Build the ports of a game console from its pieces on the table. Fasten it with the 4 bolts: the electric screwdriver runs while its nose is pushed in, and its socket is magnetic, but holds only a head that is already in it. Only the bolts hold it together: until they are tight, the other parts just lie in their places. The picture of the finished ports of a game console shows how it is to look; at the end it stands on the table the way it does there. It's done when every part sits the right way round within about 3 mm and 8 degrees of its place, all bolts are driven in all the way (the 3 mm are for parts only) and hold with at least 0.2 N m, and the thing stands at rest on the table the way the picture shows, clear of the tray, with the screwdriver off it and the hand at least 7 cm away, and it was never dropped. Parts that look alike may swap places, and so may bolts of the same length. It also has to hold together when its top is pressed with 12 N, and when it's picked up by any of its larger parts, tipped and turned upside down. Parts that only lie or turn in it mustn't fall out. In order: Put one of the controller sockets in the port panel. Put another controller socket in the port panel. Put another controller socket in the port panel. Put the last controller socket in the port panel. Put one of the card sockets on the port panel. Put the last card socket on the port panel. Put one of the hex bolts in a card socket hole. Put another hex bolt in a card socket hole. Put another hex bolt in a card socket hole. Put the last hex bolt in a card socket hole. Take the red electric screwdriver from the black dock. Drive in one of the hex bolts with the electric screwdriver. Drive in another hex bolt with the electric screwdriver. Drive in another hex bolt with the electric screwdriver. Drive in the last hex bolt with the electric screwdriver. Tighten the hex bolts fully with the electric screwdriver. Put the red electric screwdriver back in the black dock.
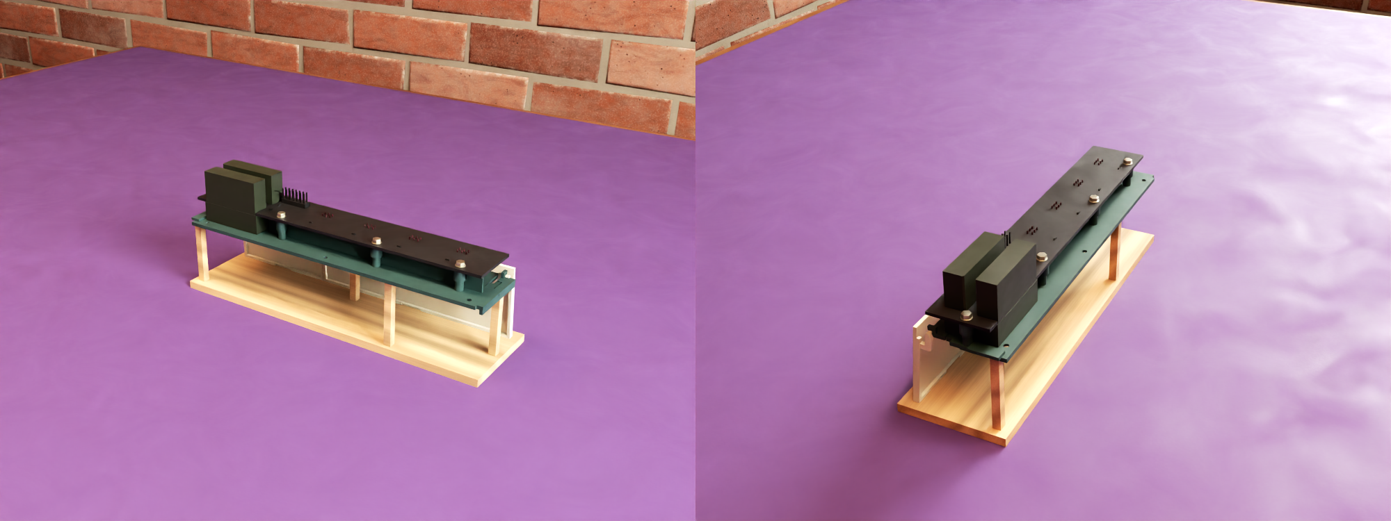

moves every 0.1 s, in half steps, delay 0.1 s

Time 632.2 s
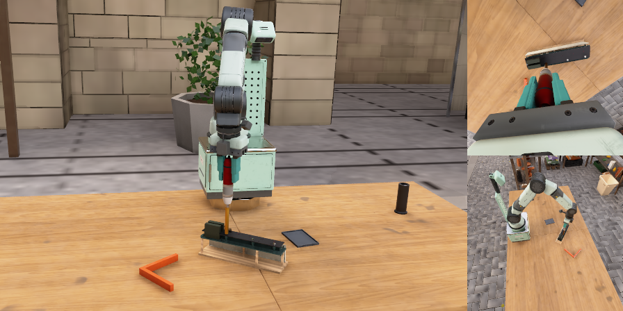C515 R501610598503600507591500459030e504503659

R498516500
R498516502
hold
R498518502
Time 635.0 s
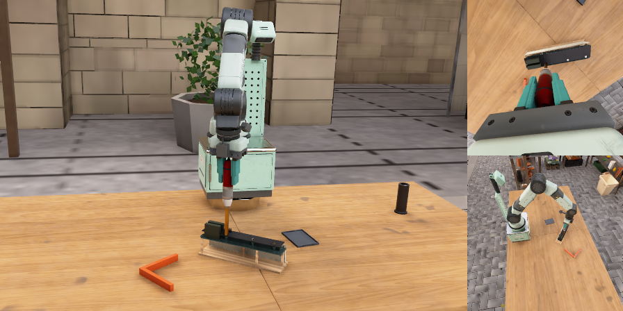C515 R501612598503600507591500459030e504503658

hold
hold
hold
hold
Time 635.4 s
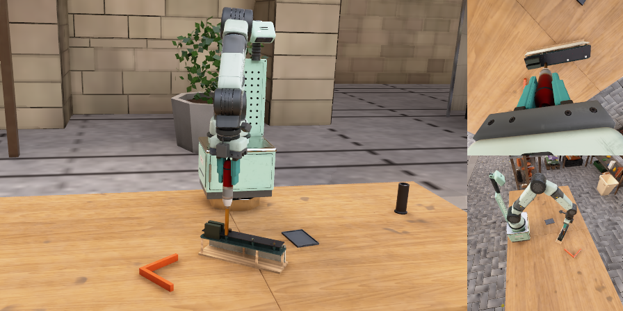C515 R501612598503600507591500459030e504503658

hold
hold
hold
hold
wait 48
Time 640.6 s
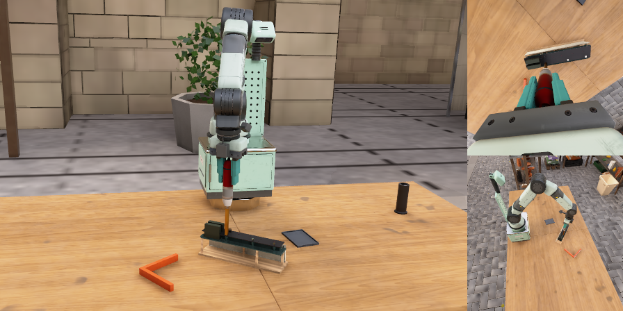C515 R501612598503600507591500459030e504503658

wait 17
R498516504
R500514504
R500510506500500502500
R501504512496500504500
R503500518492500506500
R509500524488500507500
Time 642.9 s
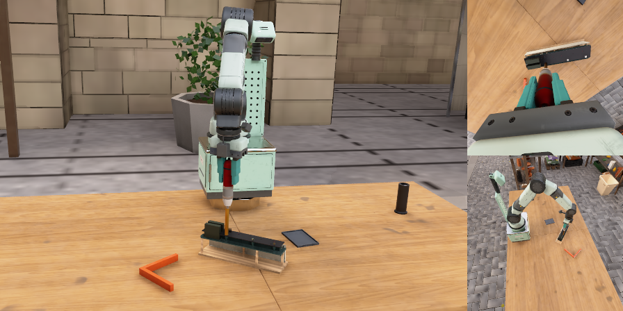C515 R502611599502600504591500459030e505501661

R513504531482500509500
R516508537477500513500
R516512539475500515500
R514514541475502513500
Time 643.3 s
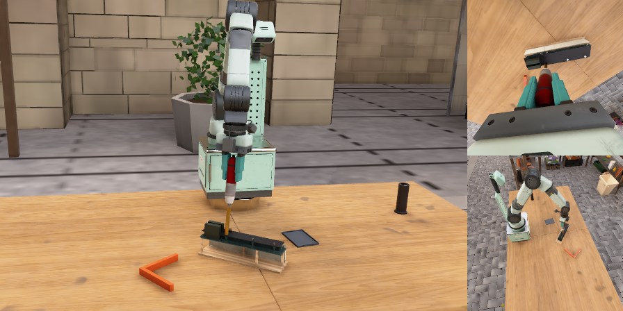C515 R505612605494599489591501459030e510495671

R512516541477502511500
R512516539479500511500
R511508533484500509500
R511498527490500508500
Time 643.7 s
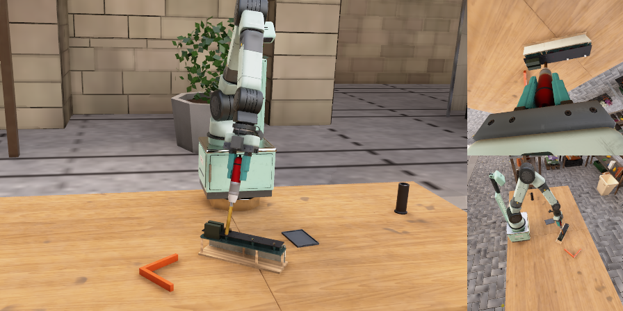C515 R507614611487595471591500459030e516493678

R509482518494502504500
R512466509498502502500
R512458497504500498500
R517460481512500495500
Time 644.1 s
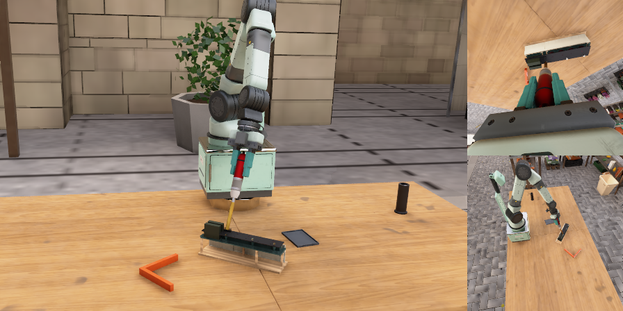C515 R510610615484593467591501458030e520491685

R526468459520500491500
R537478444527498487500
R543486430531498485500
R542490422533500483500
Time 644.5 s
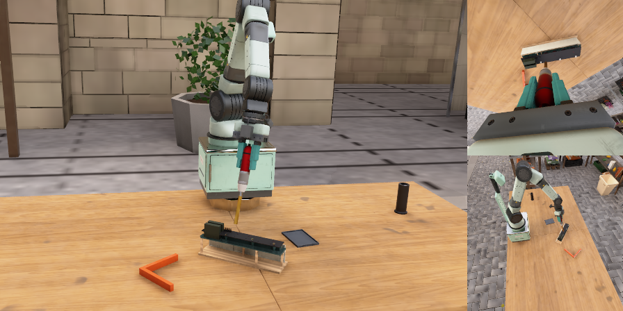C515 R514604608489597480591501458030e516492680

R537492426531500485500
R527492439525500487500
R520494455518498491500
R511496470512500495500
